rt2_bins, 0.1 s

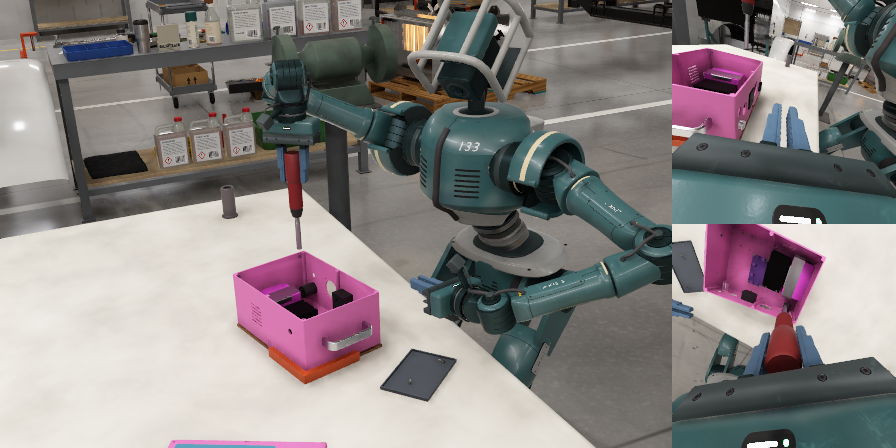R 450 -127 326, 2 2 -100, 50 -87 0, 34. L 351 135 135, -9 -99 -9, -100 9 0, 9. Base. Camera 1348 1114 833, -58 -72 -38, -76 64 -5

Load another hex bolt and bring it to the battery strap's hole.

0 128 128 128 128 128 128 254 128 128 128 128 128 128 233 128 128 128
